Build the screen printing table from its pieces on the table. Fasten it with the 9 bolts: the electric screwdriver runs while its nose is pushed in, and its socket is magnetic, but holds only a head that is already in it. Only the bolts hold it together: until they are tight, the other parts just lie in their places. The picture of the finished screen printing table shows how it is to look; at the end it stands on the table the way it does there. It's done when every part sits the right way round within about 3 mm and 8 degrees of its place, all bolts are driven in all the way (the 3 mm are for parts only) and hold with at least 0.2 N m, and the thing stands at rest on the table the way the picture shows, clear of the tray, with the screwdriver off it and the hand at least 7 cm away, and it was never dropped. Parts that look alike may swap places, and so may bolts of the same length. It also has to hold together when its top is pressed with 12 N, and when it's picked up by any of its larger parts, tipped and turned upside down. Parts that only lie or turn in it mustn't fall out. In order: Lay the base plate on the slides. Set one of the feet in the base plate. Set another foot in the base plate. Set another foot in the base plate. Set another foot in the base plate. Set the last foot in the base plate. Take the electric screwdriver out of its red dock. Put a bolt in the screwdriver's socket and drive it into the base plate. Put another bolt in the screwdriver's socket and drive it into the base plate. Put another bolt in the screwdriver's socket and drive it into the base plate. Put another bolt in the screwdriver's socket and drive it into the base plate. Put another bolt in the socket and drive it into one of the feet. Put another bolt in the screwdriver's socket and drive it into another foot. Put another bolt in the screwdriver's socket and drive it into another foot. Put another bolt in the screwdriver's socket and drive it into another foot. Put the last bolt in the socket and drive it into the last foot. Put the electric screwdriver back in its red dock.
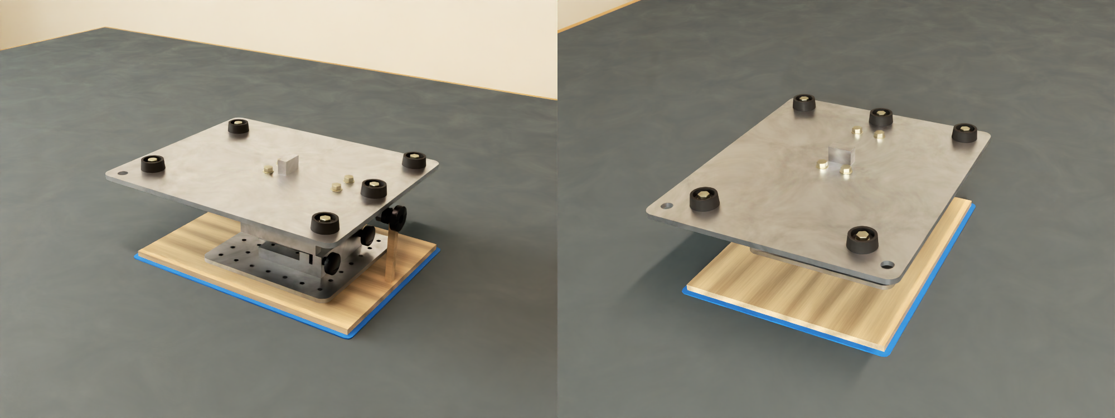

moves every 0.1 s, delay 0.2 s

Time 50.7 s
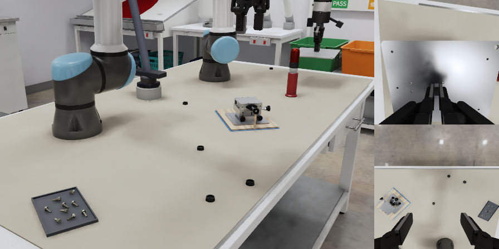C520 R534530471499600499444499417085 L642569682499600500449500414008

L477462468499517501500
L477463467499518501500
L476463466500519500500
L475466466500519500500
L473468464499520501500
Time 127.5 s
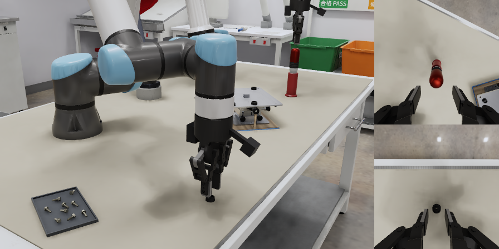C520 R512606427499600500444499417032 L605557629500600501483501402060

R500505500
R500503500
hold
hold
R500500500500500500486
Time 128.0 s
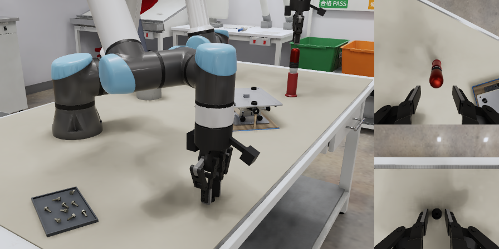C520 R512609427499600500444499417032 L605557629500600501483501402060

hold
R500500501
hold
hold
R500500500500500500490
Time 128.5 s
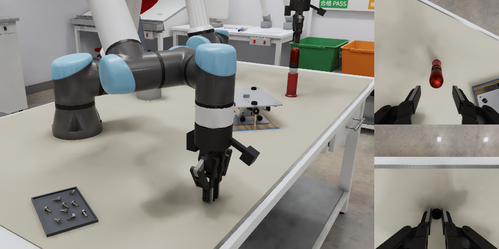C520 R512609427499600500444499417019 L605557629500600501483501402060

R500500500500500500490
R500500500500500500491
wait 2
R500497500
R501494500
R502489502
R503486507
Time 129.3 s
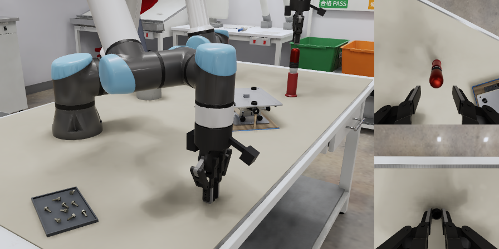C520 R512608427499600500444499417018 L605557629500600501483501402060

R507483515
R511483524
R516484532
R519487539
R521490544
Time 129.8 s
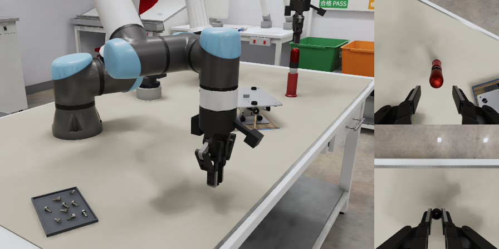C520 R516600435499600499444499417018 L605557629499600501483501402060

R522491546
R523491546
R523491545
R523492545
R523492545
